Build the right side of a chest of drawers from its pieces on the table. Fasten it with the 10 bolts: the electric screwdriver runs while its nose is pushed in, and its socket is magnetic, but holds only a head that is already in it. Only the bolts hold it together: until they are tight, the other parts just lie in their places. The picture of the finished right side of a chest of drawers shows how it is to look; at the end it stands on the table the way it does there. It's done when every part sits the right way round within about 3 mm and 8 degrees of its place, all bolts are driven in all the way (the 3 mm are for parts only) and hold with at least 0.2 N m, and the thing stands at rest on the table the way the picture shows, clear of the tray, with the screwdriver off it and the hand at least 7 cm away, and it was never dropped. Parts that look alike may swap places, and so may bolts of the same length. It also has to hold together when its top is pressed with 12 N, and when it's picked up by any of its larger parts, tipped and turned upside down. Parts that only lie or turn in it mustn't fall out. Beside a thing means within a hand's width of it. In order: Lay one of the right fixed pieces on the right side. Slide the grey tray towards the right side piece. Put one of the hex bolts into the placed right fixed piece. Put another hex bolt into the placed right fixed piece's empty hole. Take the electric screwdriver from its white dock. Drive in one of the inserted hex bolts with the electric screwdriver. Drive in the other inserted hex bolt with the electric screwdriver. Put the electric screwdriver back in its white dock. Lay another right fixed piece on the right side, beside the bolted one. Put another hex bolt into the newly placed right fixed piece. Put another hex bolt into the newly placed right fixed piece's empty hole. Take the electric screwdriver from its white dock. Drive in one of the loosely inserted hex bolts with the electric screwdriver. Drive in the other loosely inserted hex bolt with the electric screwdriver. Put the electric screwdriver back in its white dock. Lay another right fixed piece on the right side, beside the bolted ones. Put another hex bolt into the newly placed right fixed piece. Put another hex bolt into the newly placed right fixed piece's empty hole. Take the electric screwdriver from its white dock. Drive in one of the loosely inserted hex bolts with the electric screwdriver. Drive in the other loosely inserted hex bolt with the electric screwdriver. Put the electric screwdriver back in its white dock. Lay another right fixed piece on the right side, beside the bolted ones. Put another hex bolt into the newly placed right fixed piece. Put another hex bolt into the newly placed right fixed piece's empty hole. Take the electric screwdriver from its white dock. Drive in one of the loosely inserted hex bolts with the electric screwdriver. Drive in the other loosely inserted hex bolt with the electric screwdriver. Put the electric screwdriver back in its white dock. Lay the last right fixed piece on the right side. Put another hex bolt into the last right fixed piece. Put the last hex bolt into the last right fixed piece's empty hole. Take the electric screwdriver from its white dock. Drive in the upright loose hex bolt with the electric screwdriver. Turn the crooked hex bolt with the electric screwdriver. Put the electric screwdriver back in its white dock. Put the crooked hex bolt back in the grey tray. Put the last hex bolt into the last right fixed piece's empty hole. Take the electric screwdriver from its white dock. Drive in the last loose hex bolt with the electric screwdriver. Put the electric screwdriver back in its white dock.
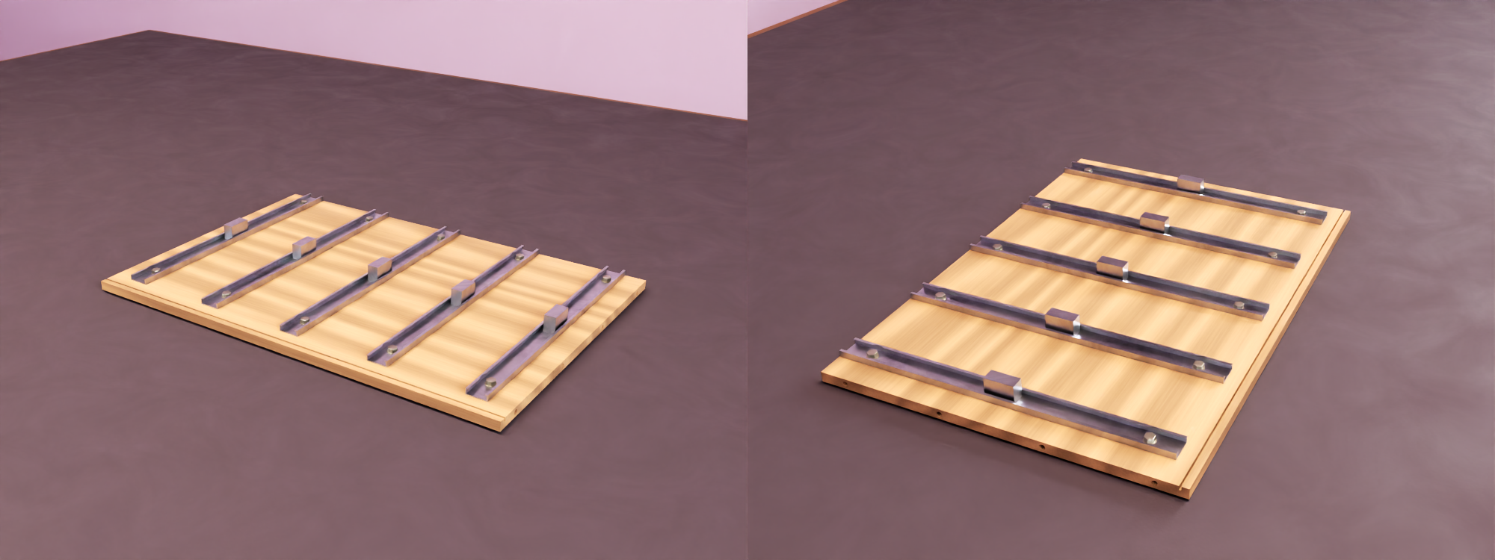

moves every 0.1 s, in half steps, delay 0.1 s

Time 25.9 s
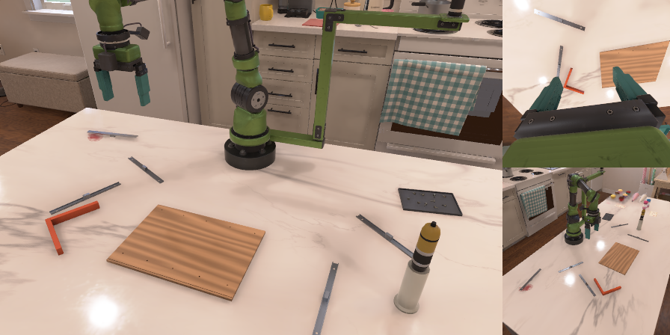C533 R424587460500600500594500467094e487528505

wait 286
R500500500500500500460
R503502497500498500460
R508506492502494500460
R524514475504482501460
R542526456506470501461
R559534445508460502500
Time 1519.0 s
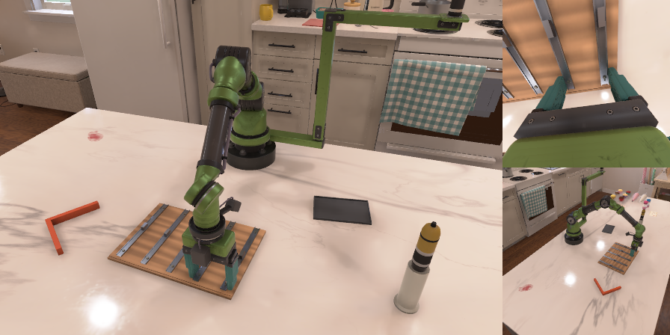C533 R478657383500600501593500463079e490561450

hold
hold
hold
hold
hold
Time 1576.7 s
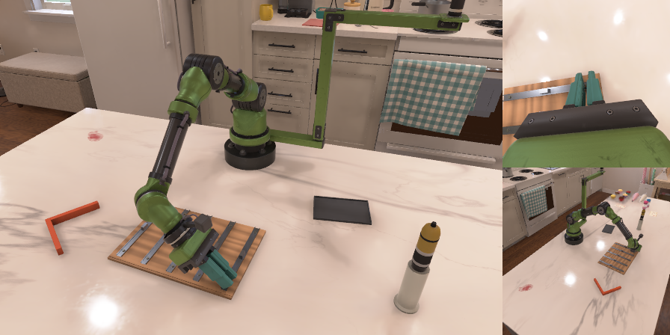C533 R488653378566571474464500407010e474566451

hold
hold
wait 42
R500496500
R502492502502500500500
R517486508505496503500
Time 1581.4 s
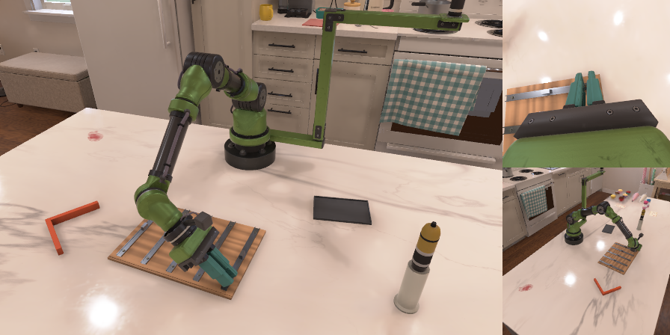C533 R488651378566571474464500407010e474565451

R535480516509492506500
R559482529512486511500
R576486543517480514500
R587494552520476519500
R590502557518476522500
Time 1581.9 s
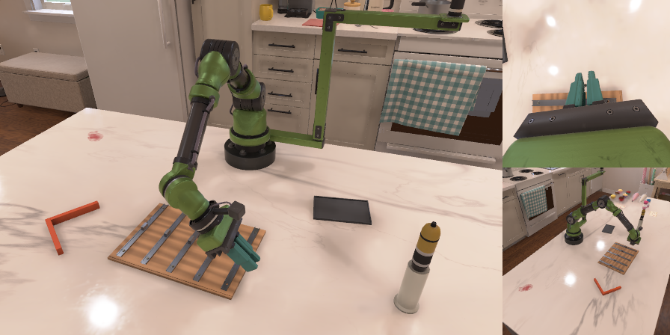C533 R503647386561579490475508404010e483558453

R589504561515474524500
R584504564513474523500
R582504565509474524500
R582504565505474526500
R581504569500474527500
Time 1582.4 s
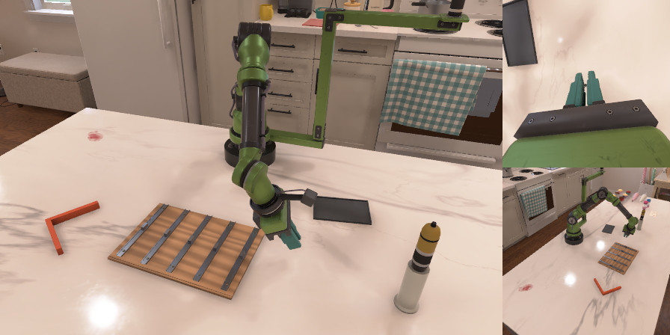C533 R526648403541590512495516401010e502551457

R578504573498472526500
R575502576495472523500
R573502576491472523500
R571502577487470522500
R569502577486468519500
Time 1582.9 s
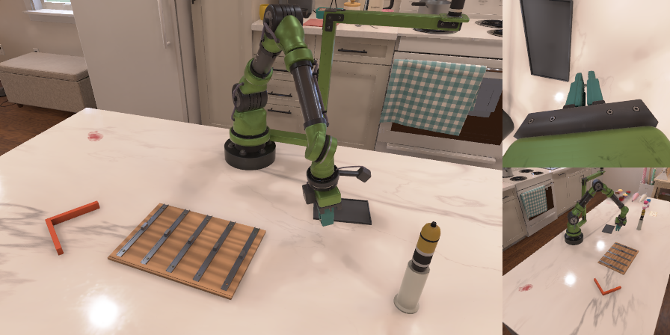C533 R547649423515598514518512402010e518543470

R563504575482468517500e521480546
R554508571483472513500e505484534
R539514556486478507500e502492519
R527518537491486504500
R515516518496492501500e503504495
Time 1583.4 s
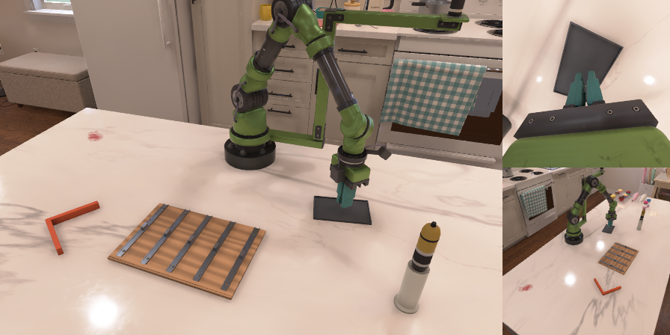C533 R561652441501600501541501409010e524539481

R505512507
R500508502
hold
hold
hold
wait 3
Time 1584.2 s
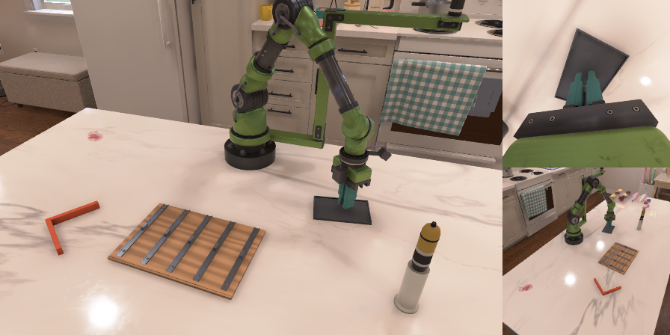C533 R562654442500600500543500410010e525540480

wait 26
R502502500e495502493
R503506503
R503512505
R505514507e503506488
R503512505
R502508502500502500514
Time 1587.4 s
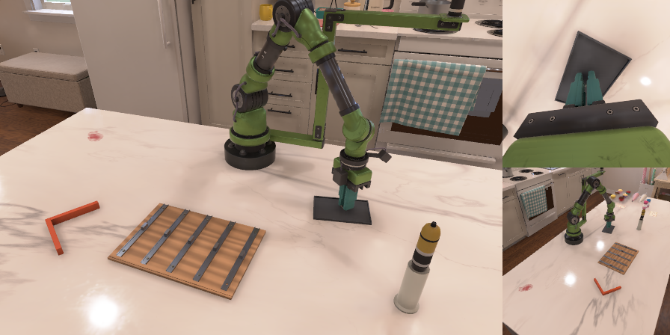C533 R563656443500600500543500410010e524541478

R500504502500500500506
R500500500
hold
hold
hold
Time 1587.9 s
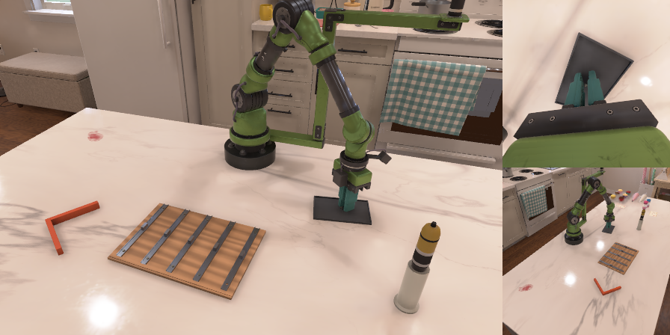C533 R563657444500600500543500410020e525541477

hold
R500498500
R498494500
R495486497500500502500
R489482494499500504500
R478482489497500505500
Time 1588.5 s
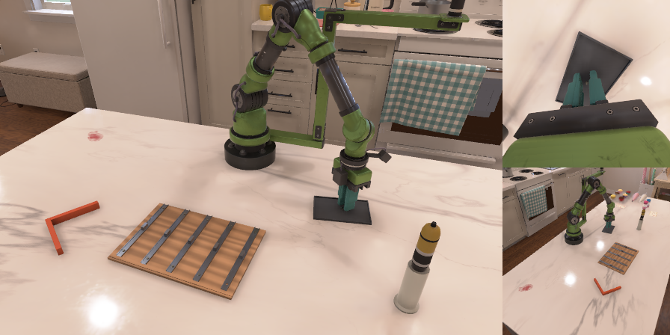C533 R562656443500600500543500410016e524540478

R470486485497500505500
R476492489499502506500
R485494493
hold
R498500500
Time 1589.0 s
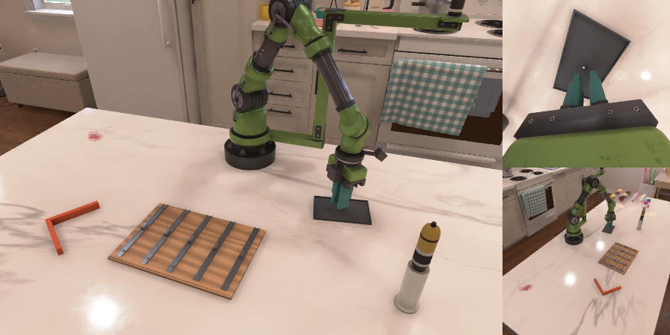C533 R557652441495600499542501409016e522539480

hold
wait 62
R500500500500496500495
R502500500500490500500
R502500498500476500500
R504500499500456500505
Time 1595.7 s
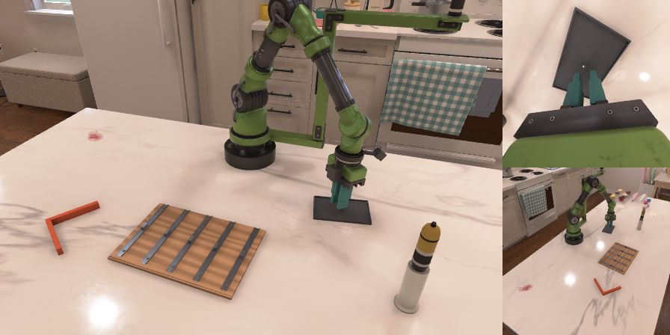C533 R557652441495600498545501411016e522539480

R507500497502440500500
R509500498502428500500
R509500498502424500500
R508500500500424498500
R509500498500424498500
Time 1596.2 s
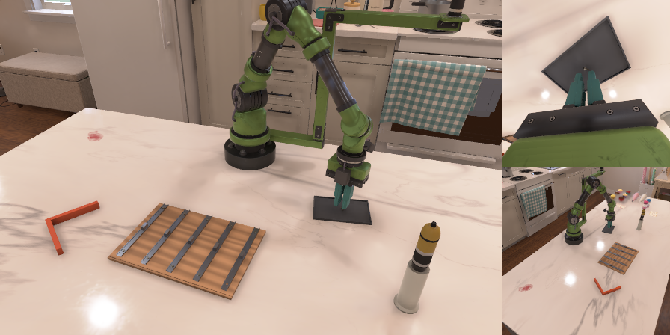C533 R559652440496600497586502449011e520539477

R509500496500422500500
R509500496500424500500
R507500497498430498500
R507500497498444498500
R504500499498464500500
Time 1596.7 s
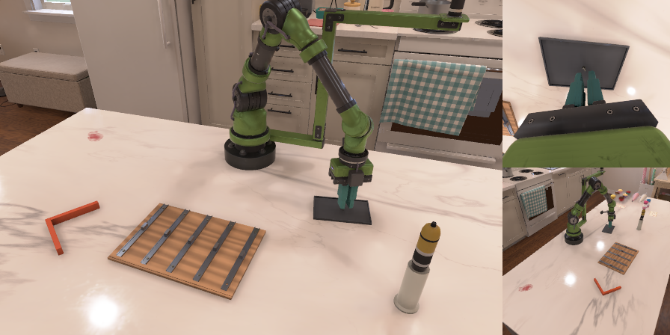C533 R561652439500600496599500517011e516540474

R502498500498482500500
R500498500500494500500
hold
hold
hold
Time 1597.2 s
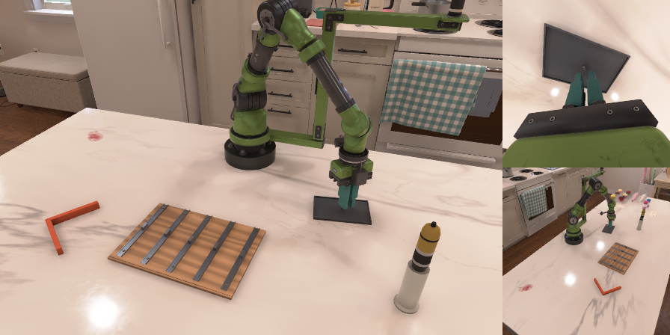C533 R561652439501600495594500534011e515540474

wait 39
R499502504
R496506509
R492510517
R488516526
R488518528
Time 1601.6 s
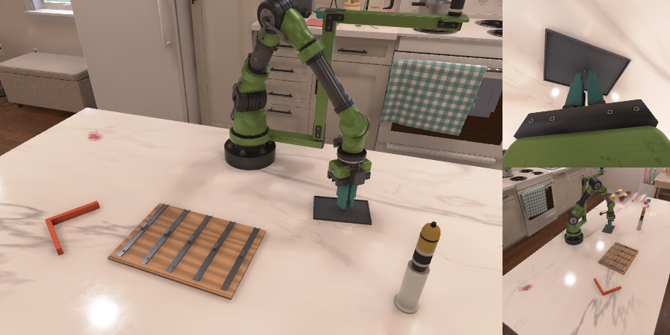C533 R561654441501600495594500534011e516540474

R491520521
R495518511
R499512506
R500506502
hold
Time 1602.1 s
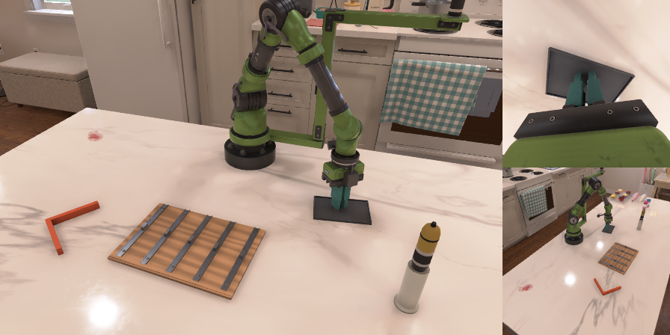C533 R559658446501600495594500534011e517540475

hold
hold
hold
hold
hold
hold
hold
hold
hold
hold
hold
hold
hold
hold
hold
hold
hold
hold
hold
hold
hold
hold
hold
R500502500
hold
R500500500
R500498500
hold
R500500500
R500502500
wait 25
R500500498
hold
hold
hold
hold
hold
hold
hold
hold
hold
hold
hold
hold
hold
hold
hold
hold
hold
hold
hold
hold
hold
hold
hold
hold
R500500500500500500489
hold
hold
hold
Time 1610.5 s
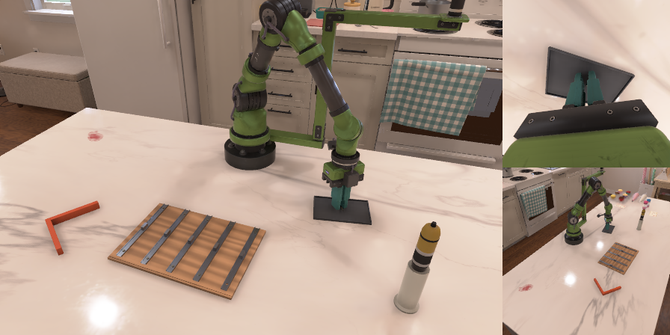C533 R559658445501600495594500534011e517540474

hold
hold
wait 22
R500496500
R498492500
R495482493504508499500
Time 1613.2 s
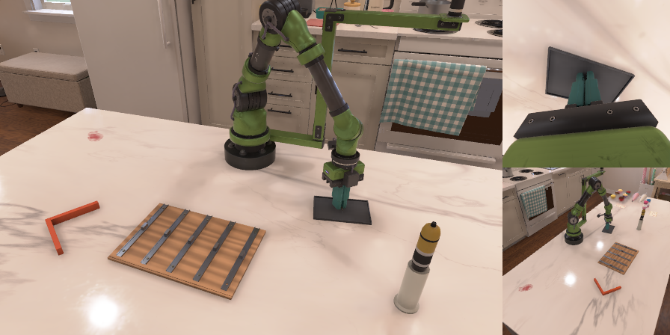C533 R559658446501600495594500534006e517540475

R489472485508518500500
R477470472516532501500
R466474460524548501500
R457484452531558501500
R452490447533562499500e462528449
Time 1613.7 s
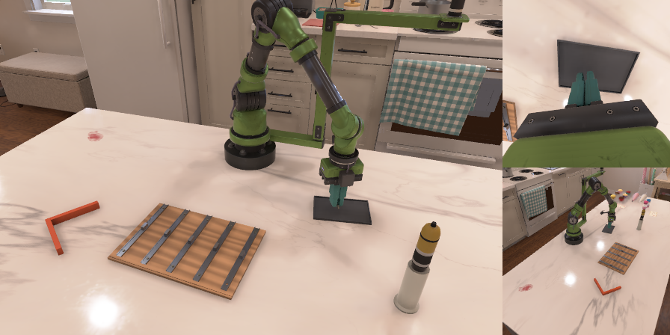C533 R554651440501600507599498511006e511540473

R453494445534564495500
R453494443535564491500
R451496442534562487500
R447496443533564483500
R443498444529564480500
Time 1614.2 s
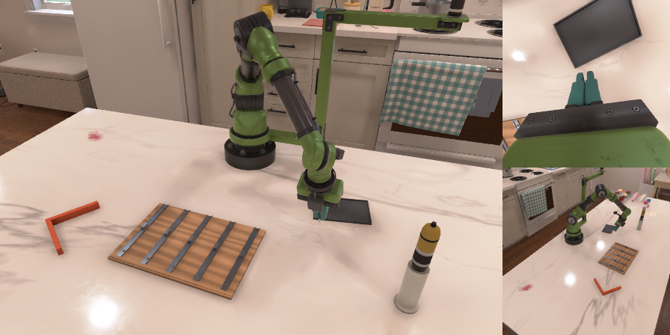C533 R541649425520592533588499452006e500549460

R439498444528562477500
R435496441524562475500
R432496438521564472500
R427498439517564469500
R423500440514562466500
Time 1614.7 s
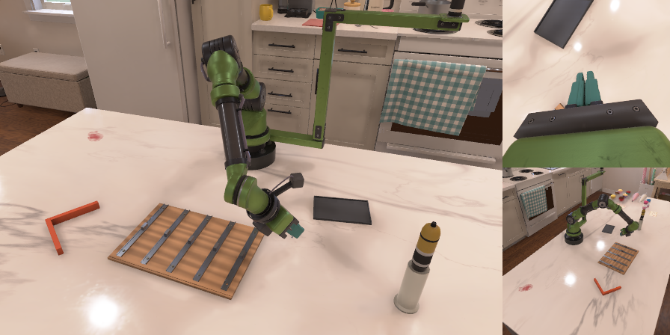C533 R524648409559574531545501411006e482559453

R419496439508562465500
R417490441502564464500
R414488442498562465500
R412492446495558466500
R426502457493546474500
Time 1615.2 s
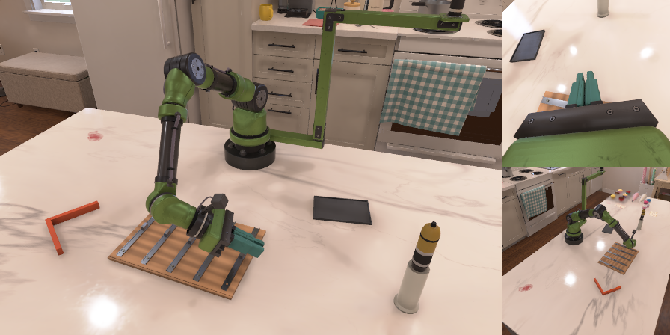C533 R502646393587548490488501401006e460568456

R449514472496530483500
R475518484496516491500
R491514494
R500508498
R502502500500500500500
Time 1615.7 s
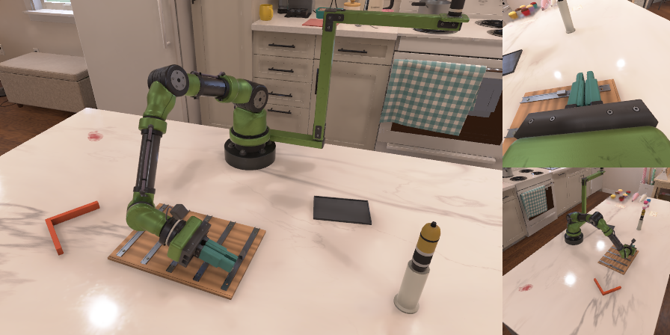C533 R490649386588533466464501407006e451575459

hold
R500500500
hold
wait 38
R499500496
R496502489
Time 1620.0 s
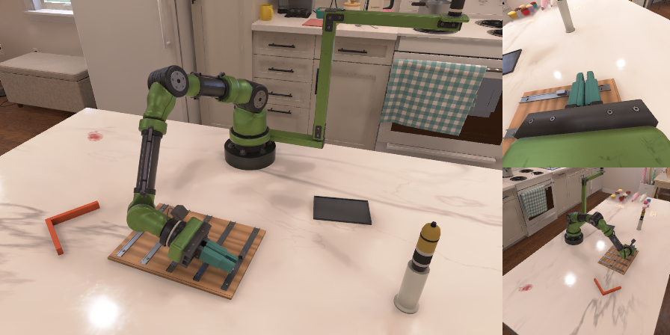C533 R490649385588533466464501407006e451575459

R493504478
R488508469
R490510473
R493510486
hold
